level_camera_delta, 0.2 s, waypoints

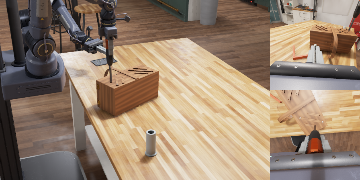R -120 601 1648, 1 100 0, 34 0 -94, 32. L -170 736 2007, 75 17 -64, -65 0 -76, 2. Base. Camera 1673, 0 44 90, 100 1 0

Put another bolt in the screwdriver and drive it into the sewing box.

R499503500501500500469 L500500500500500500498 B500500500
